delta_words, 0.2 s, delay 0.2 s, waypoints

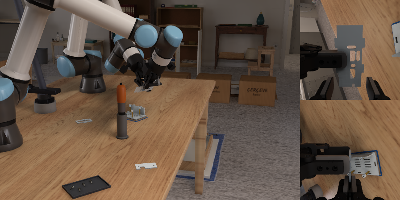R -14 364 1570, -36 78 51, 45 62 -64, 2. L -4 373 1621, 46 61 -64, -35 79 50, 50. Camera 524, 0 27 96, 100 0 0

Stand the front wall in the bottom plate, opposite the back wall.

R right 0 tipaway 0 close 2 L left 11 up 13 away 14 tipaway 0
